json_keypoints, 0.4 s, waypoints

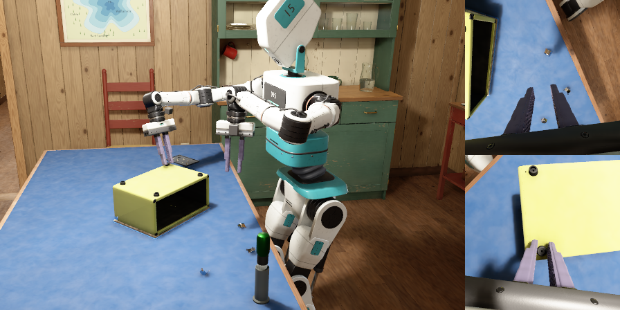R 549 -133 169, -13 35 -93, 93 36 0, 20. L 383 201 239, 9 15 -98, -87 50 -1, 32. Base. Camera 906 1672 829, -31 -89 -33, -94 33 1
{"right": {"points": [565.2, -175.8, 280.5, 530.6, -140.5, 169.4, 567.5, -126.4, 169.3]}, "left": {"points": [371.3, 183.9, 357.4, 360.0, 214.4, 239.0, 405.0, 188.5, 239.5]}, "base": [0.0, 0.0, 0.000]}

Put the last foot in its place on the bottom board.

{"right": {"points": [564.9, -174.5, 275.6, 531.8, -138.7, 164.5, 565.8, -125.7, 164.5]}}
